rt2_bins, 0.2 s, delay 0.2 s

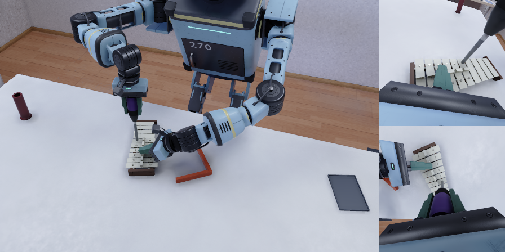R 531 -164 181, 5 1 -100, 26 -96 1, 37. L 591 -111 56, 1 -84 -54, -100 -1 0, 0. Base. Camera 1372 341 965, -70 -25 -67, -33 94 0

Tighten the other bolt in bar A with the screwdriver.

0 121 145 128 128 128 128 252 128 128 128 128 128 128 255 128 128 128
